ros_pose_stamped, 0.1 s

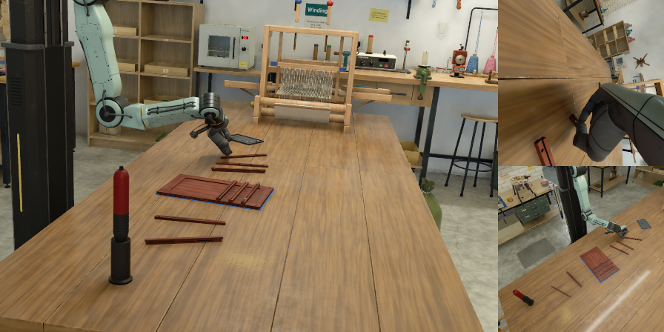R 516 209 16, 45 32 -83, -58 82 0, 0, tips 22 46 128, 25 66 130, 8 53 82, -13 50 73. Base. Camera 1140 -1741 566, -26 93 -28, 96 29 7
pose: {position: {x: 0.5161, y: 0.2094, z: 0.0165}, orientation: {x: -0.290, y: 0.912, z: 0.087, w: 0.275}}
gripper: {position: 0.0000}
thumb: {thumb_x: 0.0220, thumb_y: 0.0459, thumb_z: 0.1280}
index: {index_x: 0.0248, index_y: 0.0664, index_z: 0.1299}
middle: {middle_x: 0.0082, middle_y: 0.0525, middle_z: 0.0817}
ring: {ring_x: -0.0134, ring_y: 0.0498, ring_z: 0.0728}
base: {forward: 0.0000, left: 0.0000, turn_left: 0.000}

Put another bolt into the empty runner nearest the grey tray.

pose: {position: {x: 0.5160, y: 0.2093, z: 0.0156}, orientation: {x: -0.290, y: 0.912, z: 0.087, w: 0.275}}
thumb: {thumb_x: 0.0221, thumb_y: 0.0462, thumb_z: 0.1279}
index: {index_x: 0.0247, index_y: 0.0649, index_z: 0.1290}
middle: {middle_x: 0.0081, middle_y: 0.0525, middle_z: 0.0819}
ring: {ring_x: -0.0134, ring_y: 0.0490, ring_z: 0.0735}
base: {forward: 0.0002, left: 0.0000, turn_left: 0.000}
